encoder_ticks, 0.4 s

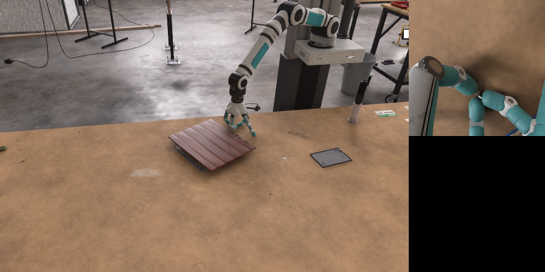R joints 57 65 68 0 49 17, 419 -552 -1, 0 2 -100, 26 -97 -2, 12, tips 0 -14 131, 111 -36 130, 8 11 132, -8 11 131, -112 -36 130. Torso joints 672. Base. Camera 1743 -894 864, -82 11 -56, 14 99 0
2698,2784,2819,2052,2602,2246,12,0,-14,131,111,-36,130,8,11,132,-8,11,131,-112,-36,130,672,0,0,2048

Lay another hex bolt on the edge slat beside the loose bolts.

2698,2785,2819,2053,2601,2246,5,0,-10,129,103,-34,137,6,9,130,-6,9,130,-102,-33,139,672,0,0,2048
